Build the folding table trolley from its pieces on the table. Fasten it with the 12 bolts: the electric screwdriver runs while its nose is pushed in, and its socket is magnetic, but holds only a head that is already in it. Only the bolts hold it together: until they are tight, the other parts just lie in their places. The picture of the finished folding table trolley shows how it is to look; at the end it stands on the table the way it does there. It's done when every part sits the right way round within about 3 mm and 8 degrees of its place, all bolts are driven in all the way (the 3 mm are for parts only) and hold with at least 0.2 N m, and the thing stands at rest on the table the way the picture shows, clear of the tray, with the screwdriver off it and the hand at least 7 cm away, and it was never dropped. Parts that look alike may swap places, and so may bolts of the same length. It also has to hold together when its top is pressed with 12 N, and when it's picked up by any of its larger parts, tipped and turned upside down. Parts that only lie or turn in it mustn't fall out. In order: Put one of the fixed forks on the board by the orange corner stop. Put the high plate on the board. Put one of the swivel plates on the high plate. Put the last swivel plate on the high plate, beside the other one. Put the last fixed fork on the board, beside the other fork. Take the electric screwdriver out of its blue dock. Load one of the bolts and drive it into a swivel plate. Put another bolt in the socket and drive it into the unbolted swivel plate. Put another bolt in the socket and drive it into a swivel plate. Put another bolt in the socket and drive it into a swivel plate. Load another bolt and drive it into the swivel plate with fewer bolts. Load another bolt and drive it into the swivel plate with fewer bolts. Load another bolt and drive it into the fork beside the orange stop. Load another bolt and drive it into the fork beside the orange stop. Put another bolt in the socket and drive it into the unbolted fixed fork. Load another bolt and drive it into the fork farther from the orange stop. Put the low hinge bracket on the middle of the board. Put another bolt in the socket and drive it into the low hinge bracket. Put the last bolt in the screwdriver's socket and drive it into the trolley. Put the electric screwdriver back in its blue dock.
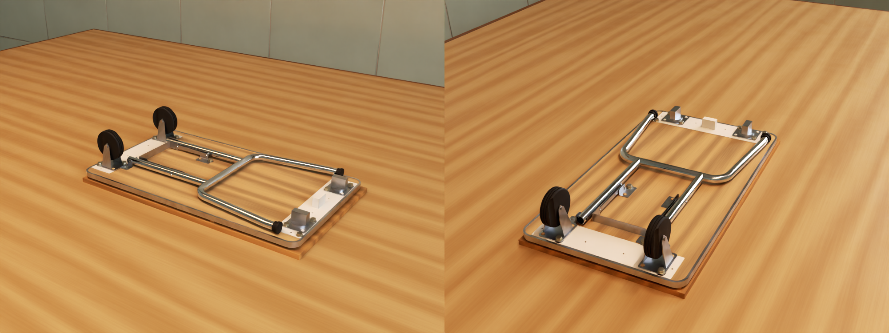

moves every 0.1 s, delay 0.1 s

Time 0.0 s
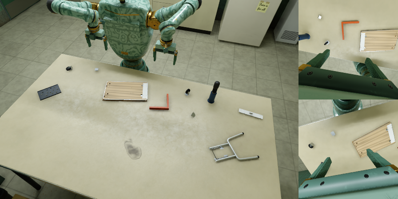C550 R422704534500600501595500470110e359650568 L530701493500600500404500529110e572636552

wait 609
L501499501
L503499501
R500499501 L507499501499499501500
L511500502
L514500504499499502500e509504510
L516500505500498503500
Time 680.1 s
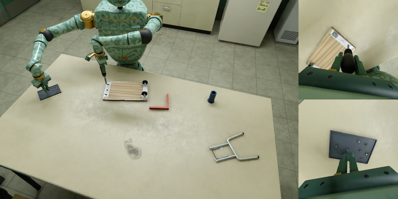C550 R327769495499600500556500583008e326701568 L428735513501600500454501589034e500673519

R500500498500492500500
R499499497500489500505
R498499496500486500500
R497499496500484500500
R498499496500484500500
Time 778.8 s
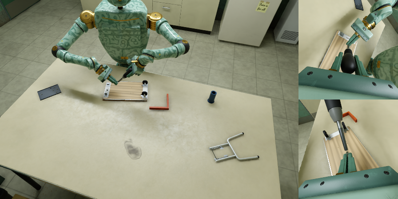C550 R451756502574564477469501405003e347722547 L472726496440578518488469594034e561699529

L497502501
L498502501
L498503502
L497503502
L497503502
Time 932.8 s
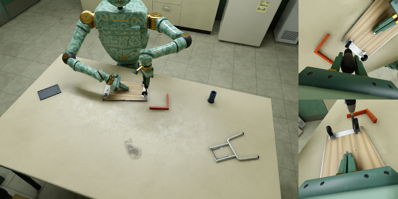C550 R470771502582556497496500400002e364732542 L502742491500600499453501589034e563688530

L501504500
hold
hold
hold
hold
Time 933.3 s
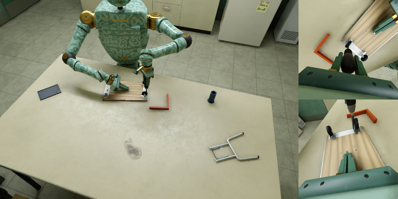C550 R470771502583556497496500400002e364732542 L502742490500600499453500588034e564688530

hold
L500504500
hold
hold
hold
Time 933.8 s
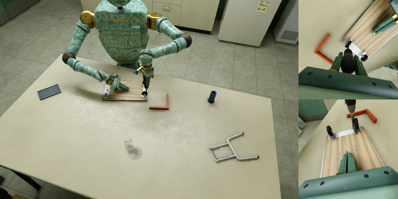C550 R470771502583556497496500400002e364732542 L502742491500600499453500588034e564688530

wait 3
L501503500
L501501500
L501498500
L500494500
L500489501
R500499500 L500480501
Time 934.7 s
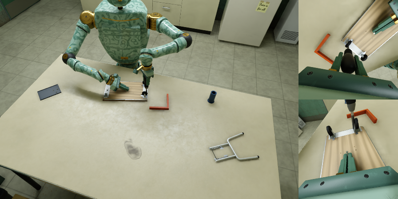C550 R470771502583556497496501400002e364732542 L502741490500600499453500589034e564687530

R500496501 L499476499
R497490501500502500500 L498476499
R492485501500504501500 L497475500500501501500
R483480502501507502500 L494478502500502504500
R474476502501510503500 L491483503502502507500
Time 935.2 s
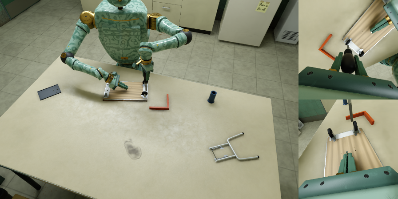C550 R467766502582557493491501400002e362730542 L501729490499600500454499589034e563680530

R469477500501512504500 L486489504503504510500
R469480499501512504500 L481493505503505514500
R475485499500510504500 L479496505503505515500
R483490500500507503500 L478497505504506516500
R491495500 L477498505503506516500
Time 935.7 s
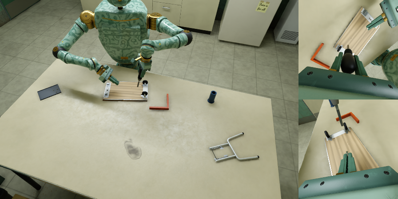C550 R452756502575563478471500404002e349723547 L492724492476597506464485592034e564682530

L477498504503506516500
R500500501500500500500 L478497504502506516500
R501500501 L477495503502505517500
L479495503502504515500
L482496504502504513500
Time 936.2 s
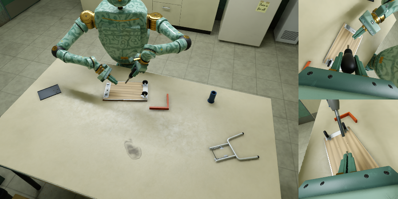C550 R451755502574563477470501405002e347722548 L480723494450585515480472594034e563691530

L488497503501503510500
L493497502500502506500
L496499501500501503500
L498499501
hold
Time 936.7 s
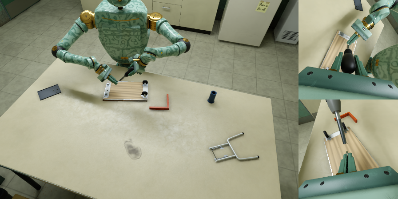C550 R451755502574563477470501405002e347722548 L475722495440578518488469594034e562696529

hold
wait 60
L498501501
L495504502
L493507504
L493507504
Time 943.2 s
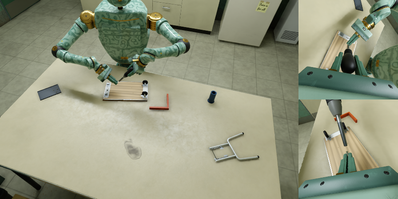C550 R451755502574563477470501405002e347722548 L473724495440578518488469594034e562697529

L495506503
R500499501 L496504502
L497503502
L498502501
R500498500 L498503501
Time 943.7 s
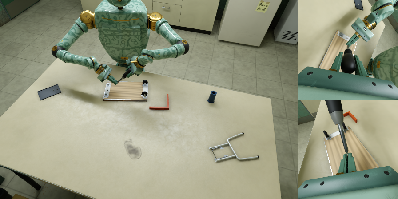C550 R451756502574564477470501405002e347722548 L471727496440578518488469594034e561699529

L497503502
L496504502
L496504503501501501500
L496504502
R502497500 L496504502
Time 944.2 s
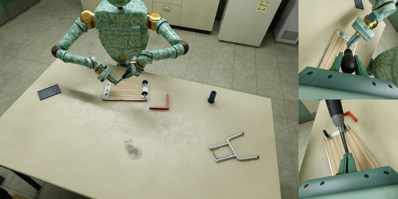C550 R450756502573564477470501405003e347722548 L470728496440578518488469594034e560700528

L496504503
L496503503
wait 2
L497502502
hold
L498502502
L499502502
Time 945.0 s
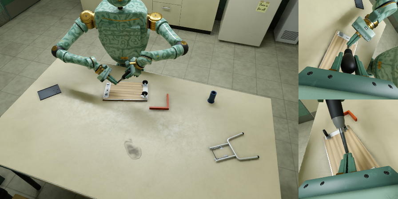C550 R450756502573565477470501405002e347722548 L469729496441578519488469594034e560700528

L499503502
hold
L498503502
L499501502
L501497501
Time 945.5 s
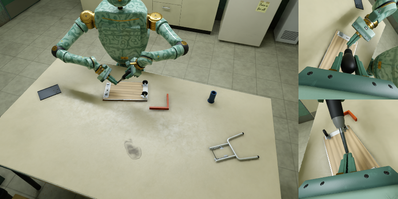C550 R450756502573565477470501405002e347722548 L470729496440578519489468594034e560701528

L501495501500500500500
L500496501
hold
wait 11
L499499501
L500497501
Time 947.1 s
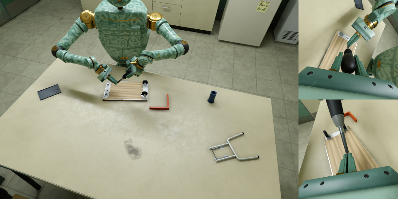C550 R451755502574564477470501405002e347722548 L471728496440578519488469594034e560700528

L501495500
L502493500
L501495500
R500500501 L499498501
L498501502
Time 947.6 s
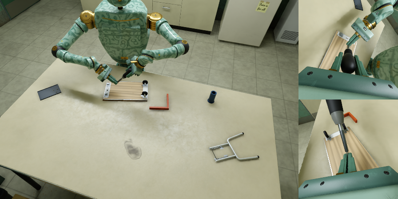C550 R451755502574563477470501405002e347722548 L471726496440578519489468594034e561699528

L498502502
L498501502
L499501502
L498502502
L498503503
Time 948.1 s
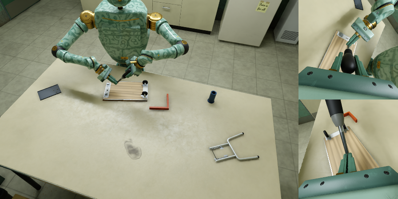C550 R451756502574564477470501405002e347722548 L470727496440578518488469594034e560699528

L496503503
L495504503
L495504503
hold
L497503502
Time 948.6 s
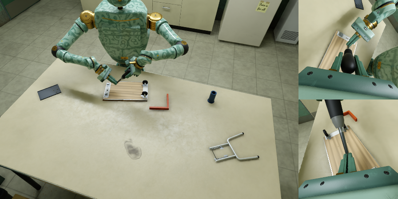C550 R450756502573564477470501405002e347722548 L469729497440578518488469594034e560700528

hold
L498503502
L499503503
L499503502
hold
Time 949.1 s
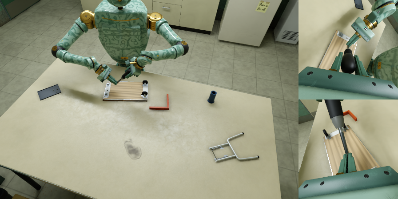C550 R450756502573565477470501405002e347722548 L469729497440578518488469594034e560700528

hold
L498503502
L499503502
L499503501
L500500501
L502497500
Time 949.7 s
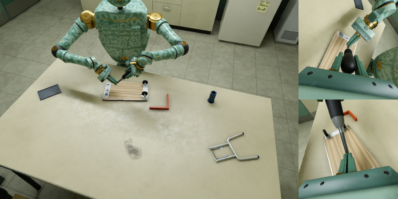C550 R450756502573565477470501405002e347722548 L470729496440578519489469594034e560701529

L502496500
hold
hold
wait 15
L500498501
L501496501
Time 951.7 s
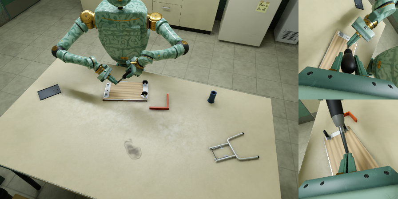C550 R451756502574564477470501405002e347722548 L471728496440578519488469594034e560700529

L502494500
L505492499
L506490497
L506489497
L506490498
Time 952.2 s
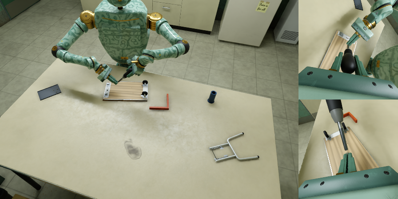C550 R451755502574563477470501405002e347722548 L472725495440578519489468594034e561698529

L505492499
L503494500
L502496500
hold
hold
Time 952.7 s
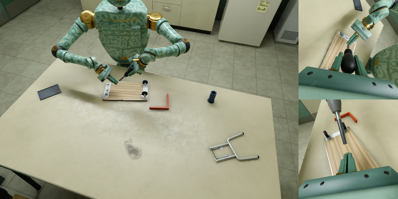C550 R451755502574563477470501405002e347722548 L474722494440578519489468594034e562697529

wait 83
L499500501
L497504502
L495508504
L494510504
L494509504
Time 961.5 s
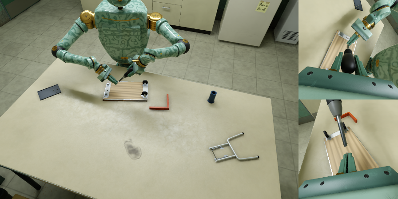C550 R451755502574563477470501405002e347722548 L473724495440578519489468594034e562698529

L495506503
L496503502
L497503502
L497502502
L497502502
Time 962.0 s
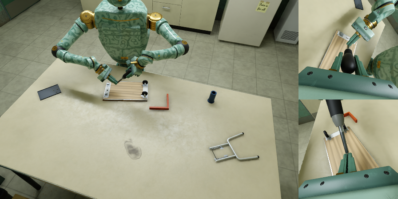C550 R451756502574564477470501405002e347722548 L471728496440578518488469594034e561700529

L496503502
L496504502
L496504502
L496503503
L496503502
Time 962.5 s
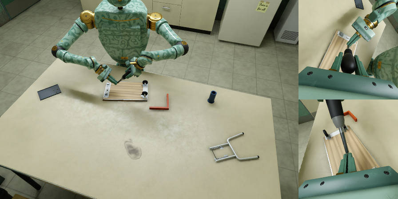C550 R450756502573564477470501405002e347722548 L470729496440578518488469594034e560701528

L497502502
L497501502
hold
L498502502
hold
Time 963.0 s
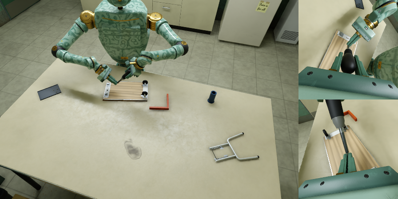C550 R450756502573565477470501405002e347722548 L470729496441578518488469594034e560701528

L498503501
hold
L498503502
hold
R503495500 L500501502
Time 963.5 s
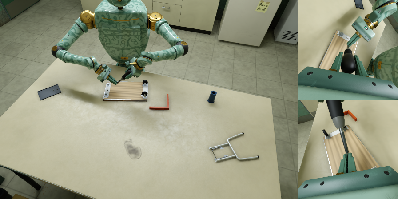C550 R450756502573565477469501405002e347722548 L470729496440578519489469594034e560701528

L501498501
L502496500
hold
hold
hold
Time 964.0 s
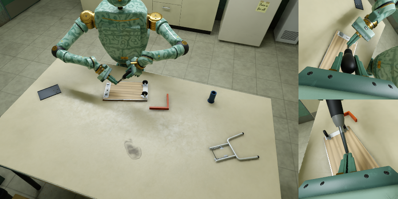C550 R451756502573564477470501405002e347722548 L471728496440578519489468594034e560700529

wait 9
L500500501
L501498501
L501497501
L500497501
L499498501
L498499501
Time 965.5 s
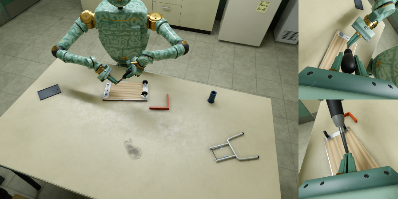C550 R451755502574564477470501405002e347722548 L471728496440578519488469594034e561700529

L497501501
L497503502
L496504503
L496504503
L496503502
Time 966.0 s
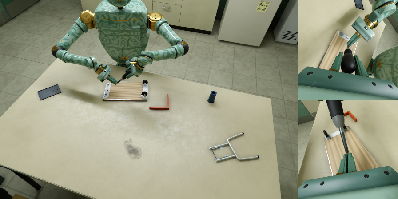C550 R451756502573564477470501405002e347722548 L470729496440578518488469594034e560700528

L496503502
L496503502
L496502502
hold
L498502503
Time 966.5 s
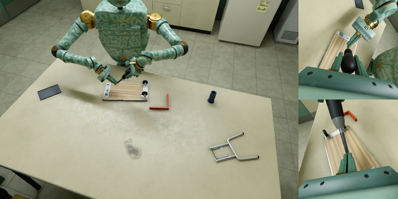C550 R450756502573564477470501405002e347722548 L469729496441578519488469594034e560701528

hold
L498502502
L497502501
L498502501
hold
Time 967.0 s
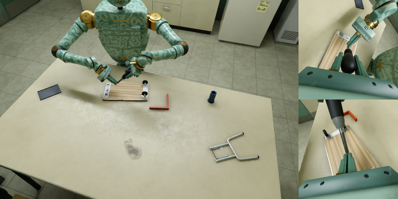C550 R450756502573565477470501405002e347722548 L470729496440578519488469594034e560701528

L499503502
L499501501
L501498500
L502497500
L501498501
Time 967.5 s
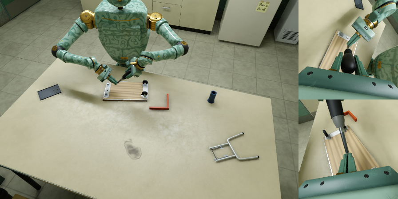C550 R451756502573564477470501405002e347722548 L470729496440578519489468594034e560701528

hold
hold
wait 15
L500499500
L501497500
L502494499
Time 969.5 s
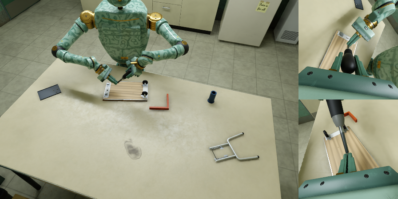C550 R451755502574564477470501405002e347722548 L471728496440578519489468594034e560700529

L504491499
L506489499
L506489499
L506490498
L504492498
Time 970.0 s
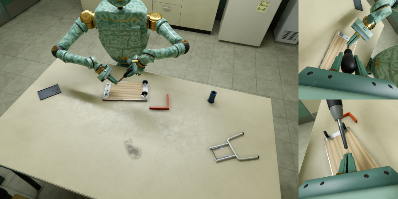C550 R451755502574563477470501405002e347722548 L473724495440578519489468594034e561698529

L502494499
R500500501 L501497500
hold
hold
hold
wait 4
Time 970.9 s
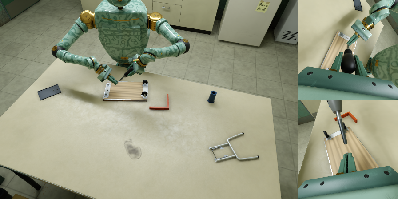C550 R451755502574563477470501405002e347722548 L474722494440578519489468594034e561697529

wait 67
L500499501
L499502502
L497506503
L495509503
L494511504
L495510504
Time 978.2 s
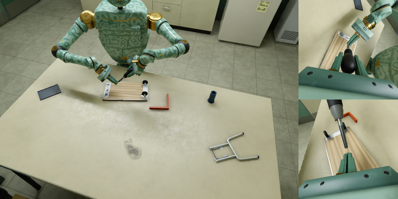C550 R451755502574563477470501405002e347722548 L472725495440578519489468594034e561698529

L496506503
L497503502
L498502502
L497503503
R501497500 L497503503
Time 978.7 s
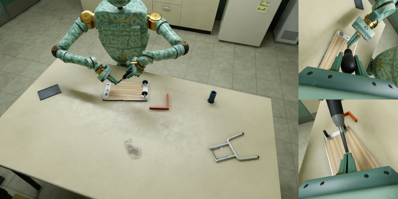C550 R451756502574564477470501405002e347722548 L471728496440578518488469594034e561701529

L497503503
L497504503
L496505503
hold
hold
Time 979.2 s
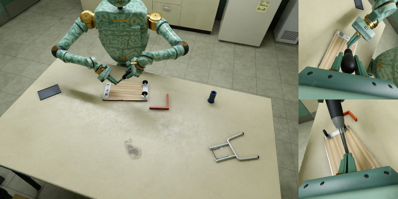C550 R451756502573564477470501405003e347722548 L470730496439577518488469594034e561702529

L498502502
hold
hold
L498501502
L497501502
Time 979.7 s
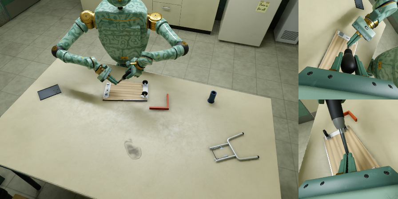C550 R450756502573564477470501405003e347722548 L470730496440578518488469594034e560702529

hold
L497501502
L497501502
hold
L499499501
